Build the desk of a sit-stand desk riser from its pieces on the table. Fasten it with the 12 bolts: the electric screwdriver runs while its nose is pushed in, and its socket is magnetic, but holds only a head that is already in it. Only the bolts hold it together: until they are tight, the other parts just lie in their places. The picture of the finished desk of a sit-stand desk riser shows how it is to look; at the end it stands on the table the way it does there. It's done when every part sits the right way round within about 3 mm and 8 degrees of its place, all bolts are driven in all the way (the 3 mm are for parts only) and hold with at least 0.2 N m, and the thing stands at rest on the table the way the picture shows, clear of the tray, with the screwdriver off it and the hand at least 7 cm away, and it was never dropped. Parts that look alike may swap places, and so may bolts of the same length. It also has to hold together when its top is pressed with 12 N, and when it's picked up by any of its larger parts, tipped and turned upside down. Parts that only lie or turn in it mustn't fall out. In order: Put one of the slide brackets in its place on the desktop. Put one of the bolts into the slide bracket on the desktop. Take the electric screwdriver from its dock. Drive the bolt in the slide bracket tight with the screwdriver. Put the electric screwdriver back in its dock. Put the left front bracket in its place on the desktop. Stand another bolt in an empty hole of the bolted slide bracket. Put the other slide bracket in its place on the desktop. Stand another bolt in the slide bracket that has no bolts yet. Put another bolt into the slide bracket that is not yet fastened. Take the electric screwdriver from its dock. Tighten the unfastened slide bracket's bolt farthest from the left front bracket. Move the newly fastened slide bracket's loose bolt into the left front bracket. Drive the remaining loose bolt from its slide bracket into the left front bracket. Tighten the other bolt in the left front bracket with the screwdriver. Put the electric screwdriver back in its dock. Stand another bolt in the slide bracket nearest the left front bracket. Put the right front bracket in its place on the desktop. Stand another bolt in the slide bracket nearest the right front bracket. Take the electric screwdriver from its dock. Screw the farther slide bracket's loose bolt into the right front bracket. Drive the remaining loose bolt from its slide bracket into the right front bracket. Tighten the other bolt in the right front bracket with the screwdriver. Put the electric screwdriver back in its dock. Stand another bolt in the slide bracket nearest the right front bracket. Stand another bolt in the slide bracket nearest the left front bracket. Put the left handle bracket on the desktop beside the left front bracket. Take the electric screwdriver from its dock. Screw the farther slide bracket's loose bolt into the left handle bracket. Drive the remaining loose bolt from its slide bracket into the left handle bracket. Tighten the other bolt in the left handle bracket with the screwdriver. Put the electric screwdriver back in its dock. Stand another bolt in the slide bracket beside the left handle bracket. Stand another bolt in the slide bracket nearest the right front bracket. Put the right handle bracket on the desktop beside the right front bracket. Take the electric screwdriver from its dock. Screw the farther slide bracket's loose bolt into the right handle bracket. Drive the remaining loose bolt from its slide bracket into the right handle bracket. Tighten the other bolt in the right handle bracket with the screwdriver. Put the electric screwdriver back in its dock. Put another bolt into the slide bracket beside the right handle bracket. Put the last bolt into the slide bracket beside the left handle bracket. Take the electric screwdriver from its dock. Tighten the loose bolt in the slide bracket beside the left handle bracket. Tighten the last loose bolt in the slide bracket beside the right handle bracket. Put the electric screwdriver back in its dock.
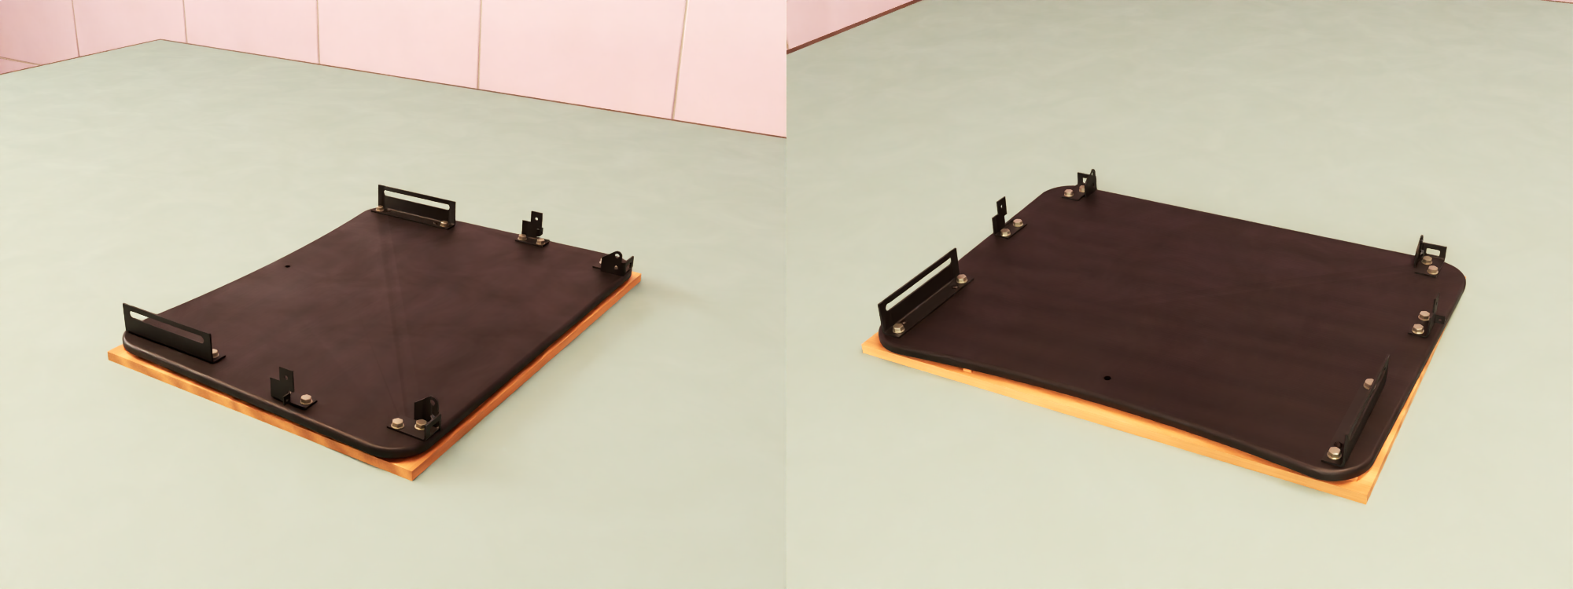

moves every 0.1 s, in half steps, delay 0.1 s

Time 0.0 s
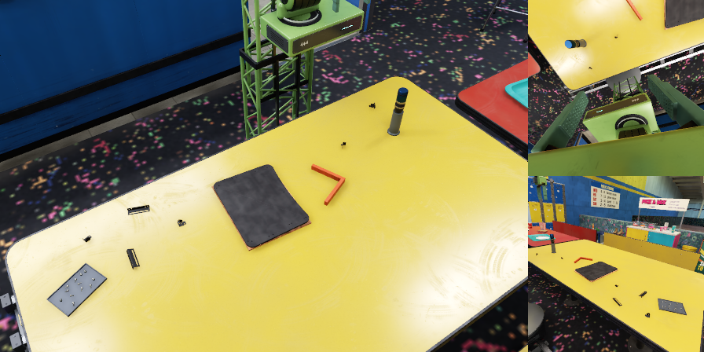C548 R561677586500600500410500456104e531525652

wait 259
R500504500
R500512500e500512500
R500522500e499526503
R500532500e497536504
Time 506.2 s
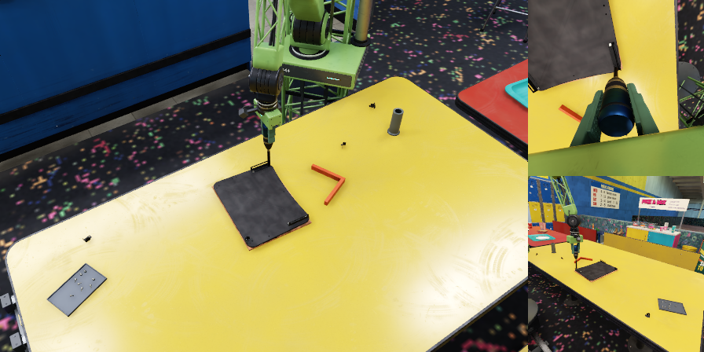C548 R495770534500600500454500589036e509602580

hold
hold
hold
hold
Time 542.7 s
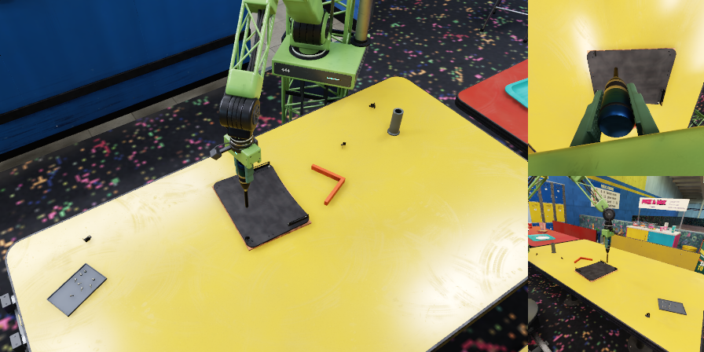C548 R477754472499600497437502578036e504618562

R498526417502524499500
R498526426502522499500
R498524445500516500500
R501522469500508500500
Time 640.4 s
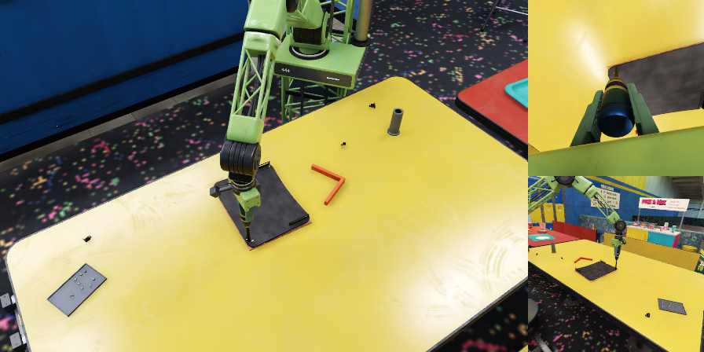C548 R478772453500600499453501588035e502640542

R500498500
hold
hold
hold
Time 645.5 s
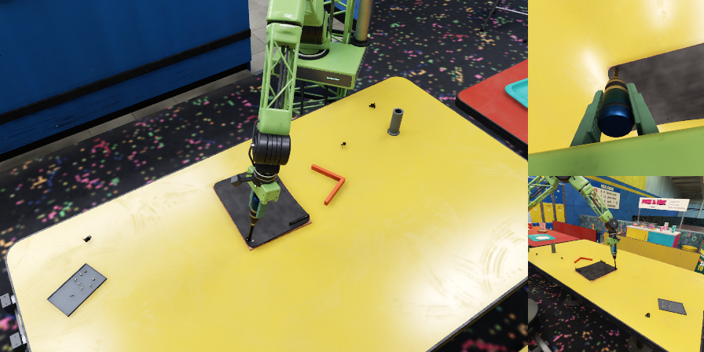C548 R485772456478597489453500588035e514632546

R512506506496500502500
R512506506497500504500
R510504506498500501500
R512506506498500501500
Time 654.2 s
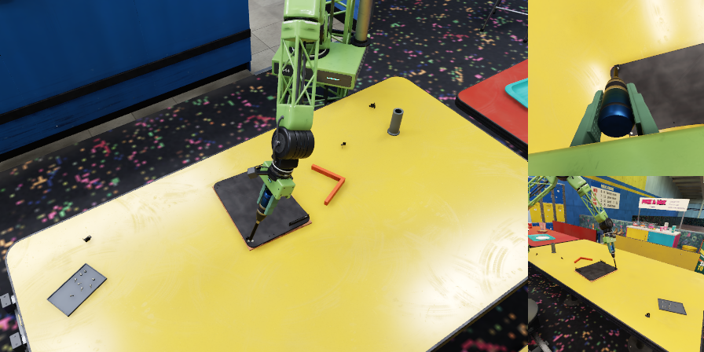C548 R491770457465592481453501588035e522628548

R502438504
R499434503
R498444501
R500456500
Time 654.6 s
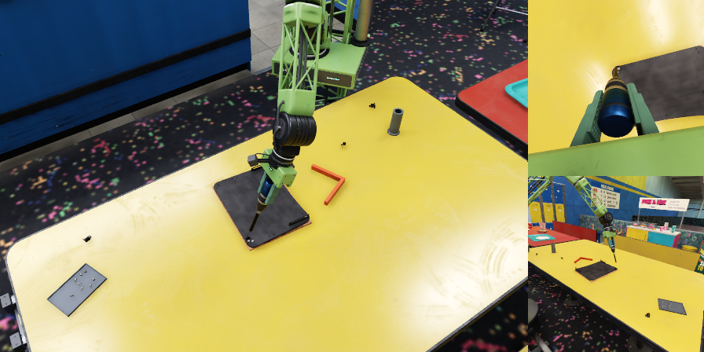C548 R491758458465592481453501588035e524621554

R500470500
hold
hold
hold
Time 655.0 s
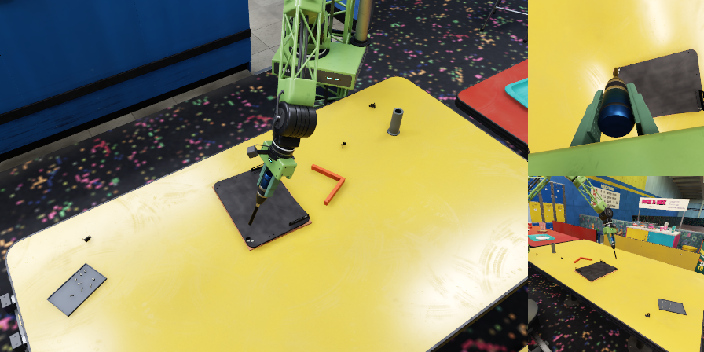C548 R491751458465592481453501588035e524618557

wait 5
B499501500
B494505500
B487510500
R503496501 B479516500
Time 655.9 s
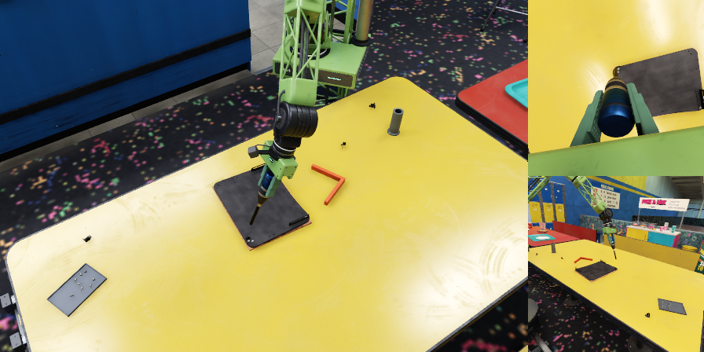C548 R493752459465592481453501588035e525619558

B472522501
B466527501
B460531501
B455535500
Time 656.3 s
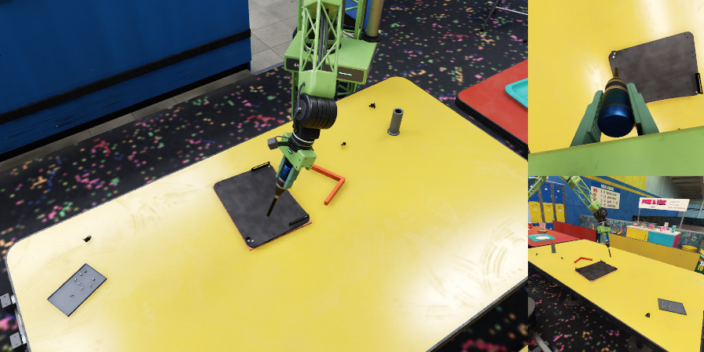C548 R507752467465592481453501588035e537619565

B452539500
B449541501
B447542501
B446543501
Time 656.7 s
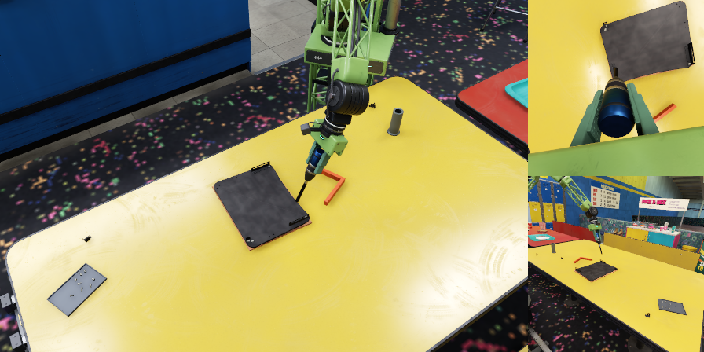C548 R531752482465592481453501588035e560619579

B445543500
B446542500
B449541501
B452539501
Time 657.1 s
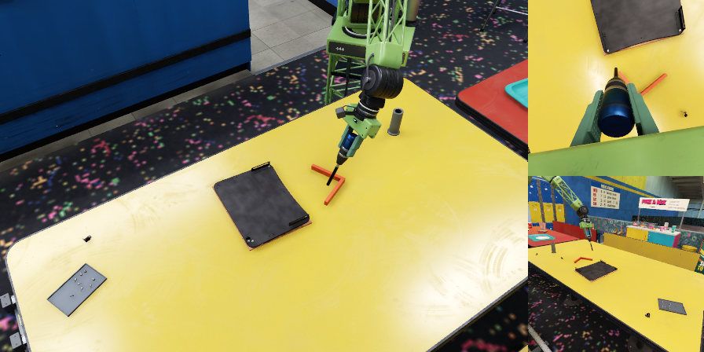C548 R556751498465592481453501588035e585619595

B456535501
B460531500
B466527500
B472523500
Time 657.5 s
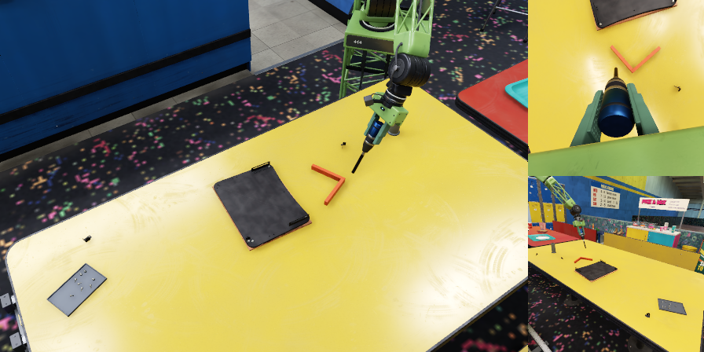C548 R577752511465592481452501588035e607619609

B479517501
B486511501
B494505500
hold
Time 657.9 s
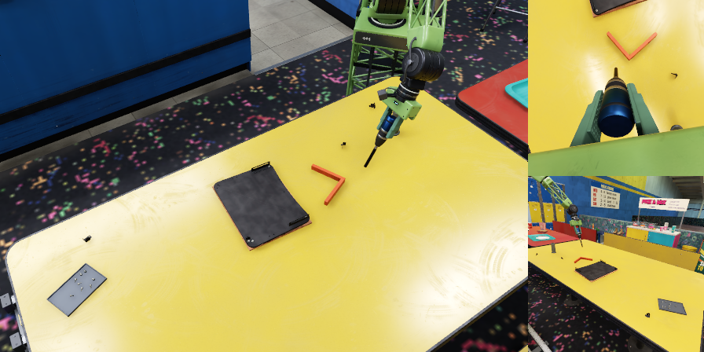C548 R586751516465592480452501588035e618619615

hold
hold
hold
hold
hold
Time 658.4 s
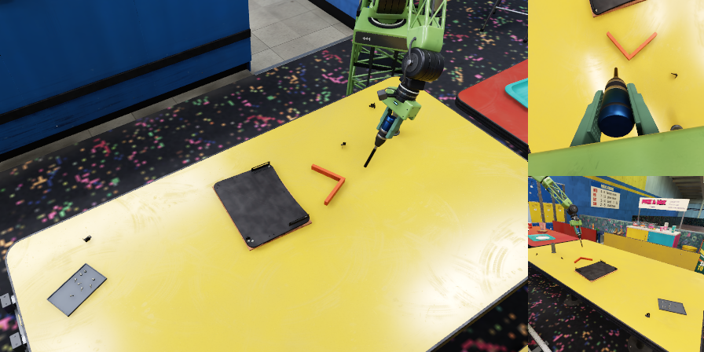C548 R586752516465592481452501588035e618619615

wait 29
R503494505
R510484515499502498500
R517468532497506495500
R523456553498510492500
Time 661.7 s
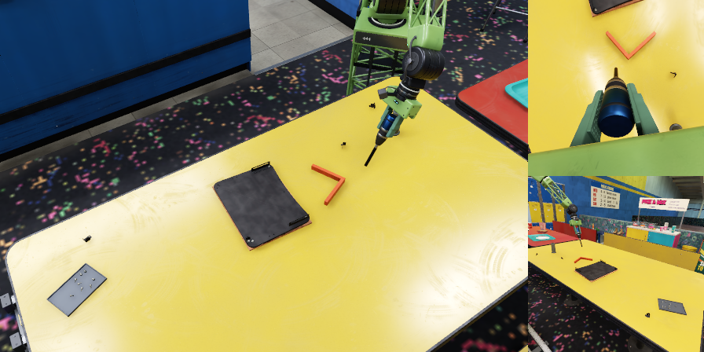C548 R587750517466592481453501588035e618617617

R529452570499514489500
R536450580500514487500
R539454586499516485500
R540460587501516484500
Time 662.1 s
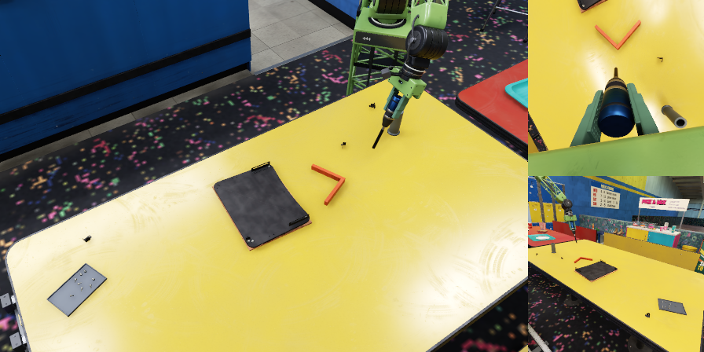C548 R593741531471594482461506592035e621606629

R542468588503516483500
R543476590503516483500
R542484593506518484500
R542494593507518483500
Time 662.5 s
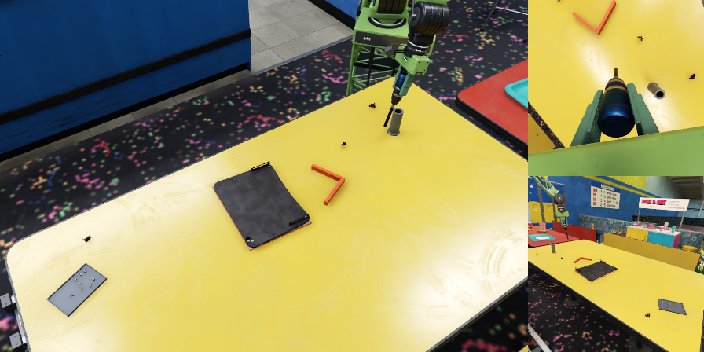C548 R603734550481597485473509596035e623596645

R543504590509516482500
R541514591509516482500
R539522586512516483500
R534528575513514485500
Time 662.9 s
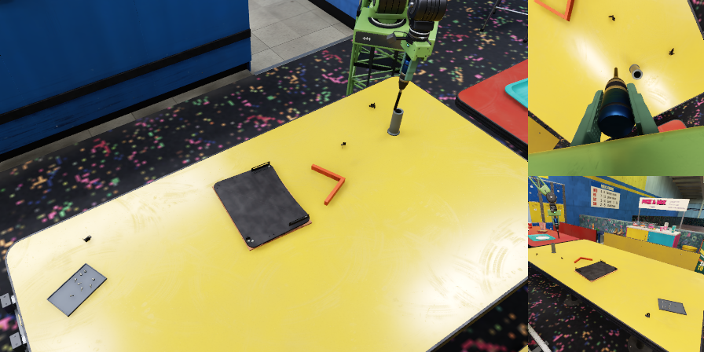C548 R612735569491599492487507599035e625590655

R524532555510510489500
R512532530506506495500
R505526511
hold
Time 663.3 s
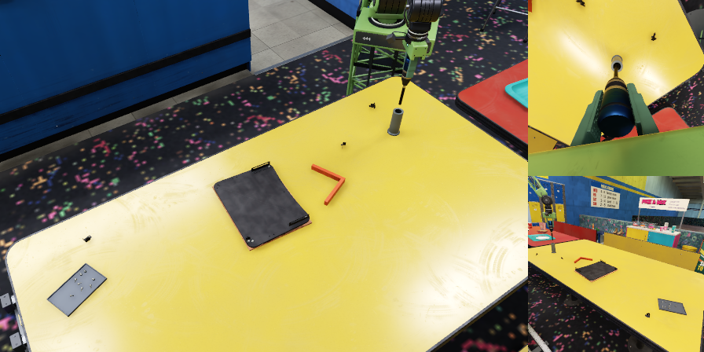C548 R617741581499600499495501600035e625590655

hold
hold
hold
hold
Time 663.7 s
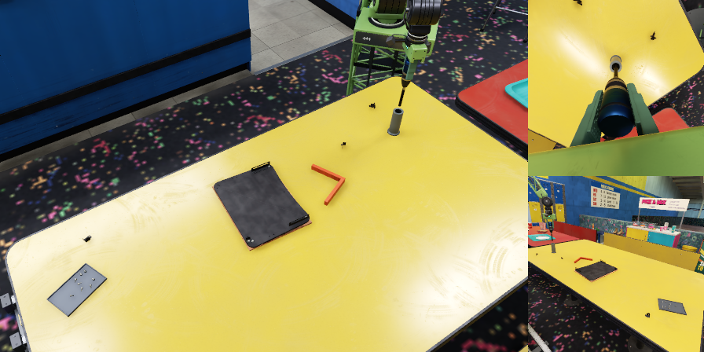C548 R617743581499600500495500600035e625590654

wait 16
R500502500
R498516501
R498532501
R498546501
R500556500
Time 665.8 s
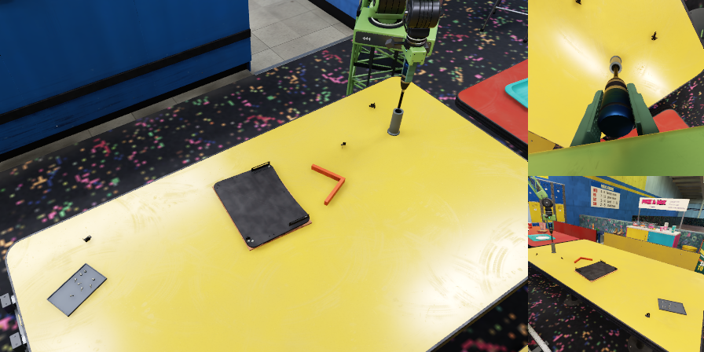C548 R617747582499600500495500600035e624592651

R500564500
R501568502
R500566500
R500560500499500498500
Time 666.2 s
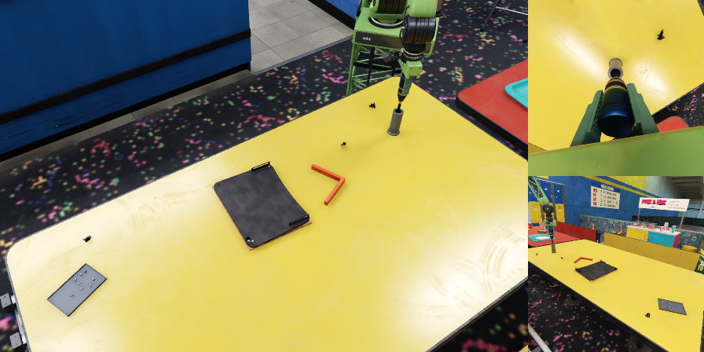C548 R617761582499600500495500600035e623598641

R500548500
R500532500
R500520500
R500512500
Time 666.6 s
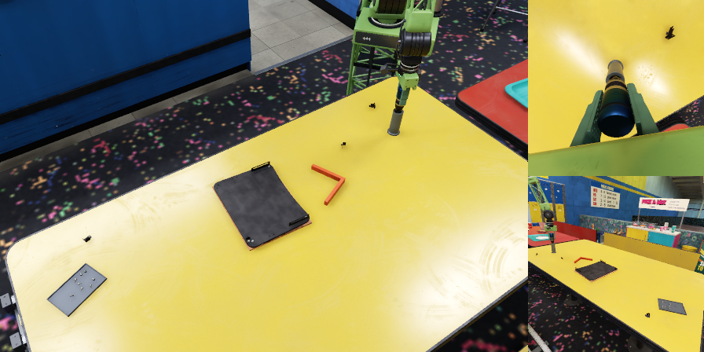C548 R617772582500600500495500600035e622604632

hold
hold
R498500501
hold
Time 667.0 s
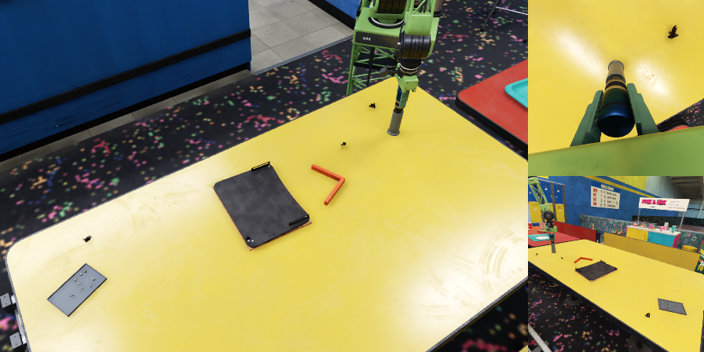C548 R617773581500600499495501600035e622605630

hold
hold
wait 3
R499502503501500502514
hold
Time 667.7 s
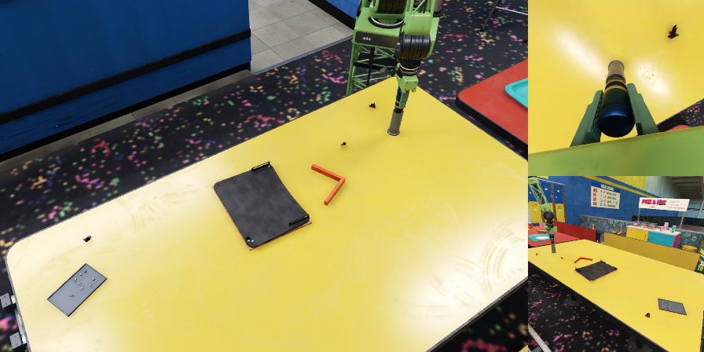C548 R617773581500600499495501600035e622605630

R500500500
hold
hold
hold
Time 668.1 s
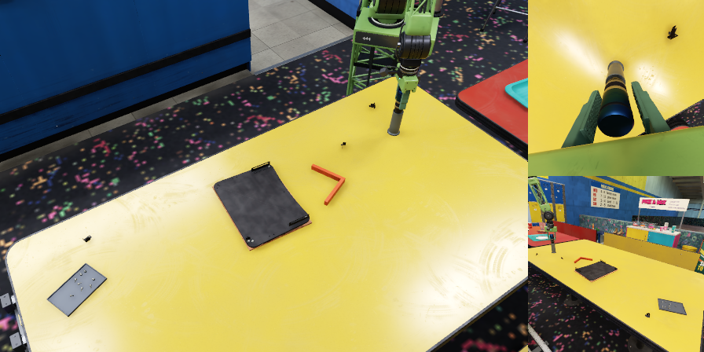C548 R617774582499600499495500600050e622606630

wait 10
R500500500500500500503
R500488500
R502472499500500500506
R502448499
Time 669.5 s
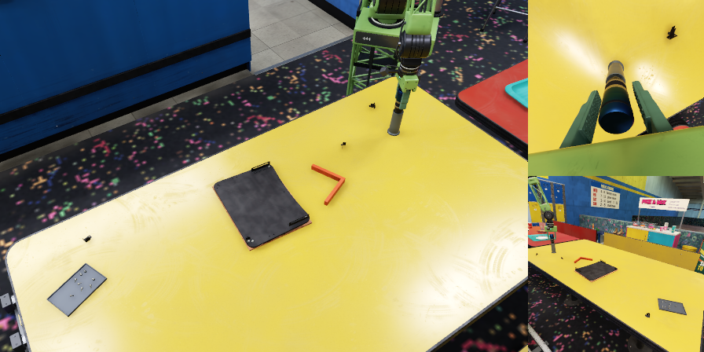C548 R617772581499600500495500600057e622605631

R502428499500500500503
R501414502
R501410502
R500416500
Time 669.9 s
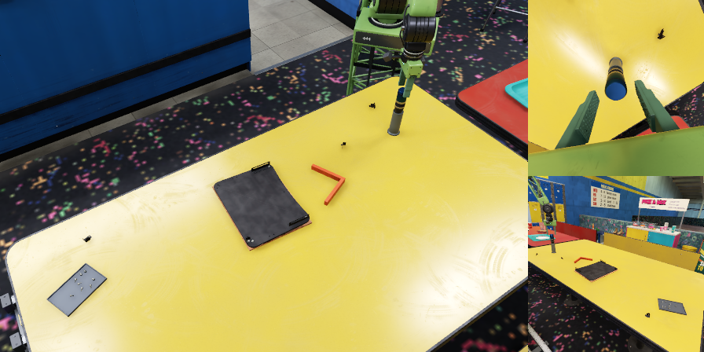C548 R618756581499600499495501600060e623597642

R502426499
R502444499
R500462500
R499480498
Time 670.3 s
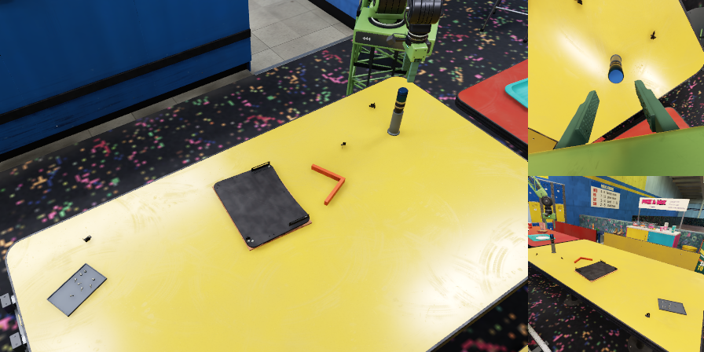C548 R618741581499600499495501600060e625590655

hold
R500500500
hold
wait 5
B502498500
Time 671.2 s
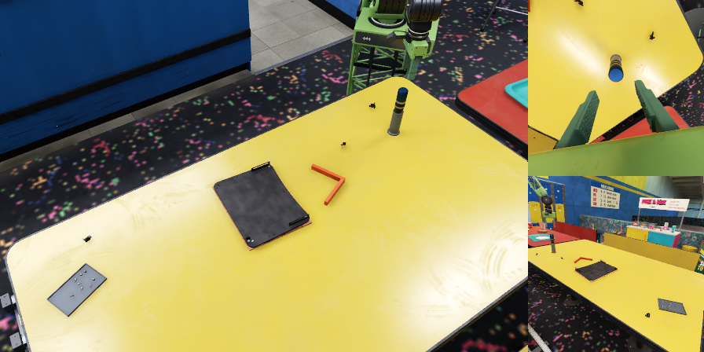C548 R618740581499600500495500600060e625589657

B506495500
B511492500
B515488500
B518485500
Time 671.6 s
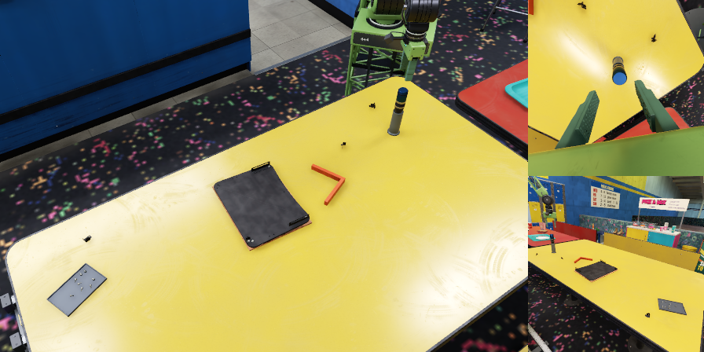C548 R614740579499600500495500600060e622589655

B522483500
B525480500
B529476500
B532474500
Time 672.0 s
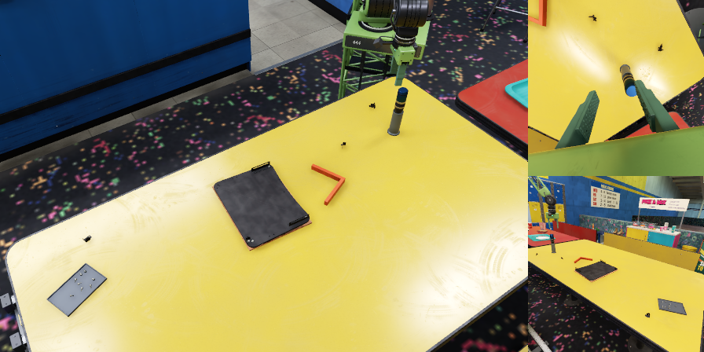C548 R603740573499600500495500600060e612589649

B536472500
B539469500
B541466500
B544465500
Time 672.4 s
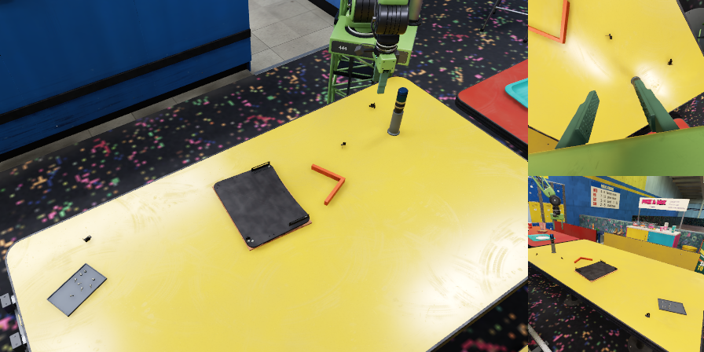C548 R586740562499600500495500600060e596589638

B547463500
B549461500
B551459500
B552458500
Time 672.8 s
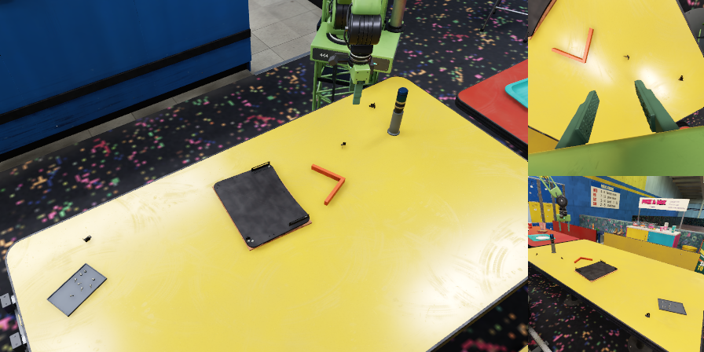C548 R564740548499600499495500600060e574589625

B554457500
B556455499
B557454500
B558454500
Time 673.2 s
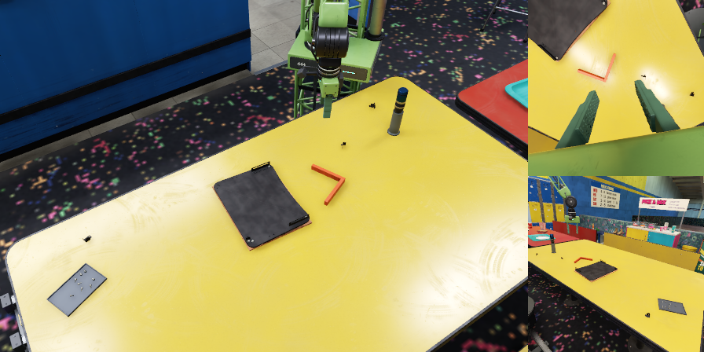C548 R538740532499600500495500600060e548589609

B558453500
B559453500
B559453500
B558453500
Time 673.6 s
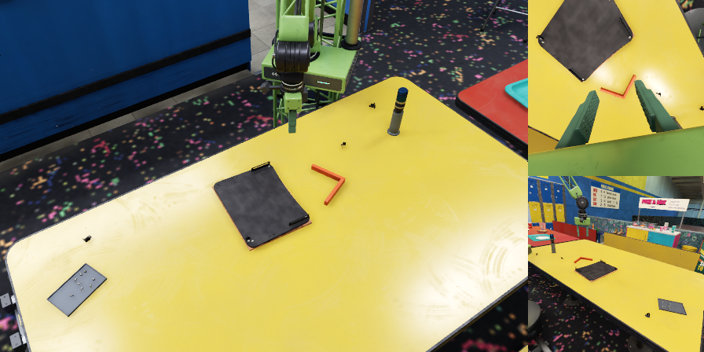C548 R510740514499600499495500600060e521589592

B558454500
B558454500
B556455500
B555456500
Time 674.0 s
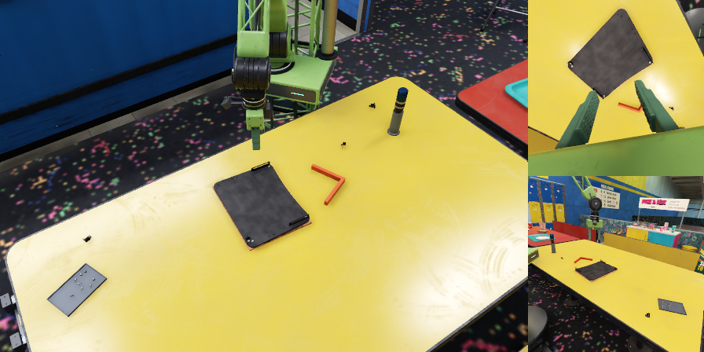C548 R483740497499600500495500600060e493589574

B553458500
B552459500
B550460499
B547462500
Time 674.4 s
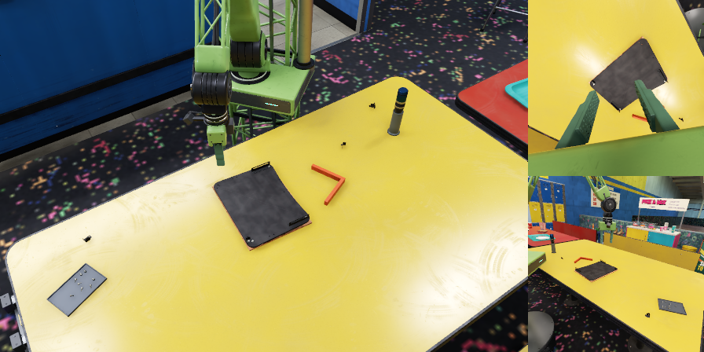C548 R458740481499600500495500600060e468589558

B545464500
B542466500
B539468500
B537471500
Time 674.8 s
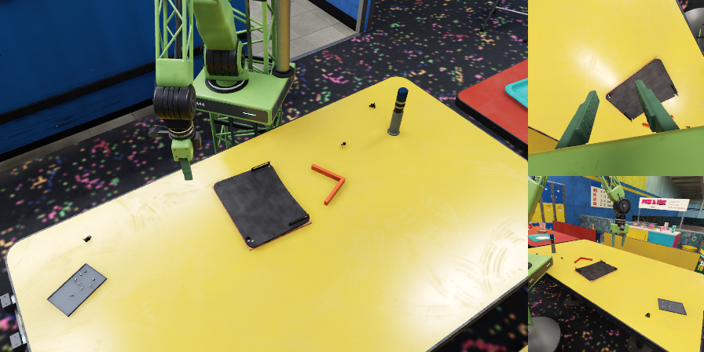C548 R437740469499600500495500600060e446589545

B534474500
B530476500
B526479500
B523482500
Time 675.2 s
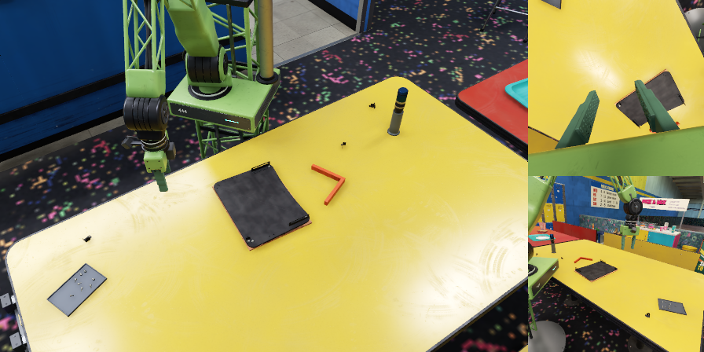C548 R422740459499600500495500600060e431589535

B519485500
B515488500
B511491500
B508494500
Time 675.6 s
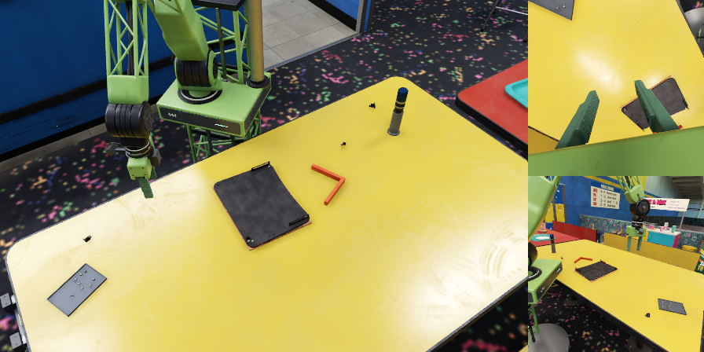C548 R413740454499600500495500600060e421589529

hold
hold
hold
hold
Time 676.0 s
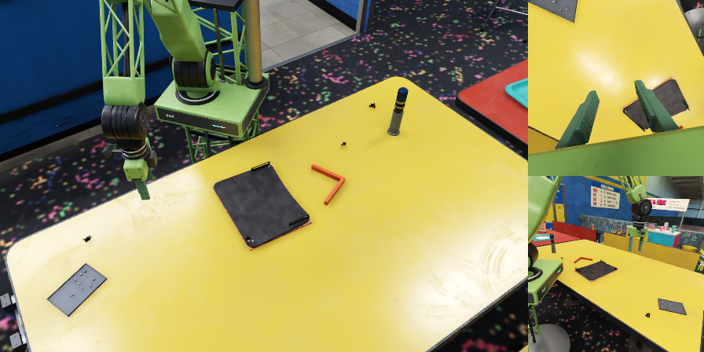C548 R412740453499600500495500600060e419589528

hold
hold
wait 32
R498504496499500498503
R489510490502500495503
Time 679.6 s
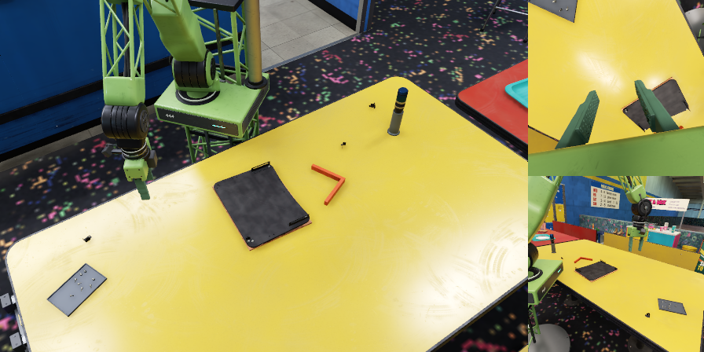C548 R412740453499600499495501600061e419589528

R478522482503498488490
R465536473502496481500
R455548466502496477485
R448552461503498474500
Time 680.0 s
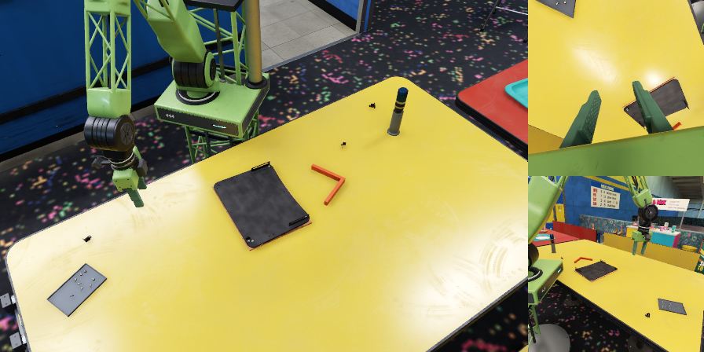C548 R406745448510600501493500600049e414593521

R447554459504498471495
R446556461504496471500
R444558462504496471494
R446556461504496471500
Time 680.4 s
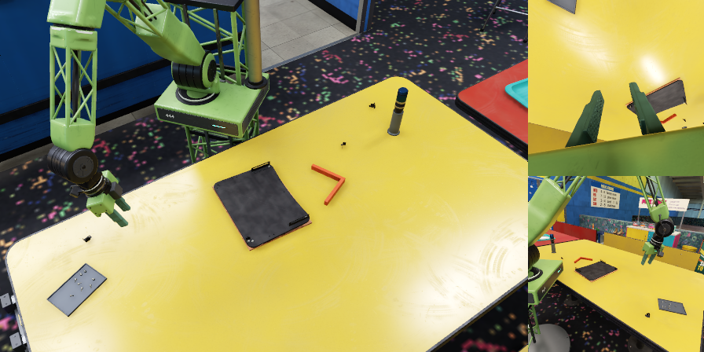C548 R395757440530595505491498600039e398605506

R447556459502496472495
R447558459501496471500
R445558460503496470495
R443558459504496471500
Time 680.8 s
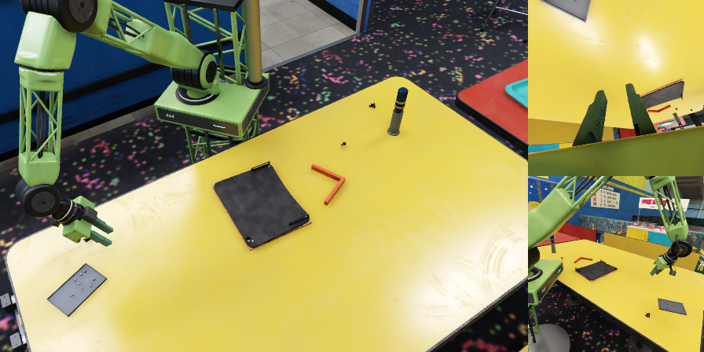C548 R383769431550586508487498599028e381621492

R445556460504498471500
R446554461502498472500
R445554460502496472500
R445554460504496471500
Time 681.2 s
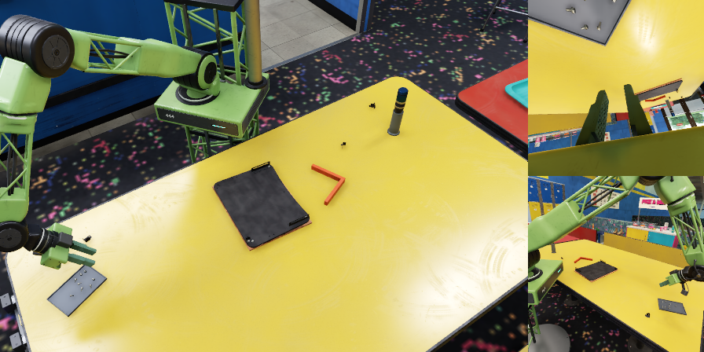C548 R370781422567574512484499599027e363642480

R445556460504498471503
R448556461504498471503
R451554463503496474503
R456548468502496477503
